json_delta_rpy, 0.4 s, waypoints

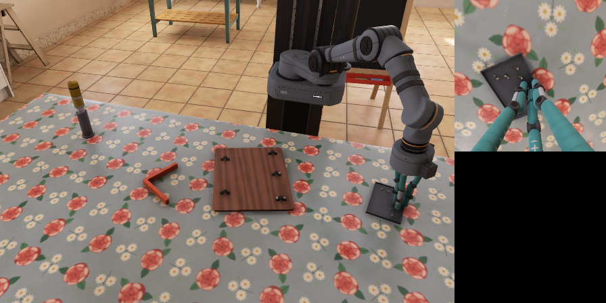R 547 402 18, 2 9 -100, -14 99 9, 14. Base. Camera 1396 147 766, -76 -25 -60, -31 95 -1

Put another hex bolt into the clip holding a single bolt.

{"arm": {"position": {"x": -0.2, "y": 0.2, "z": -1.4}, "rotation": {"roll": -0.1, "pitch": 0.0, "yaw": 0.0}, "grip": 0.06}, "base": {"forward": 0.0, "left": -0.1, "turn_left": 0.0}}
